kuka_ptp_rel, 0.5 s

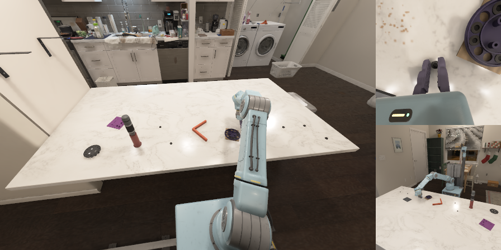R joints 23 61 4 61 -54 105 -60, 583 -268 779, -52 -12 -85, -22 97 0, 15. Torso joints 405. Base. Camera 21 175 1396, 71 -8 -70, -12 -99 0

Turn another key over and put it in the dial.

PTP_REL {A1 -0.14, A2 -3.92, A3 0.93, A4 1.08, A5 1.94, A6 7.03, A7 5.39}
GRIP(8.8)
